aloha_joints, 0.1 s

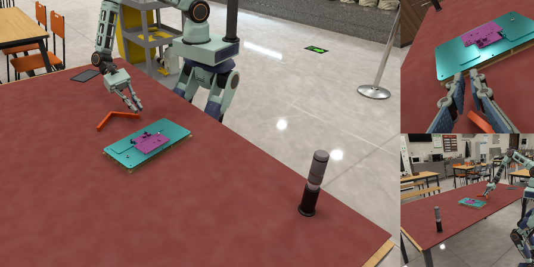R joints 26 58 13 100 63 59 35, 535 117 72, 12 88 -46, 98 -19 -10, 12. Torso joints 331. Base. Camera 1185 1017 671, -63 -54 -56, -65 76 -1
[0.450, 1.019, 0.232, 1.744, 1.095, 1.028, 0.609, 0.09, 0.331, 0.000, 0.000, 0.000]

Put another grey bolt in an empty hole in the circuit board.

[0.481, 0.955, 0.164, 1.773, 1.047, 1.032, 0.661, 0.09, 0.331, 0.000, 0.000, 0.000]
